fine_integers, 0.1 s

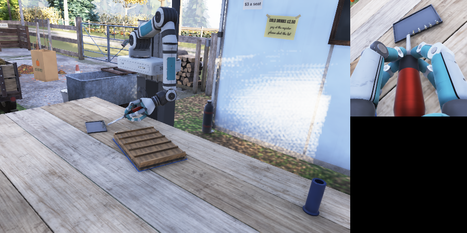R 387 273 824, 82 -42 -39, -43 0 -90, 20, tips 0 -19 145, 18 -5 146, 11 15 145, -10 14 145, -17 -6 146. Base. Camera 1209 1268 1293, -73 -59 -34, -65 76 5
38659,27304,82398,-13716,18180,-13548,2013,0,-1871,14545,1798,-546,14553,1055,1452,14545,-1033,1417,14525,-1732,-563,14593,0,0,0

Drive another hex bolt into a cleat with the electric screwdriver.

38678,27325,82336,-13719,18181,-13543,528,200,-60,13402,-1002,354,12453,-247,-341,13237,595,-964,12428,1066,56,12693,4,12,0
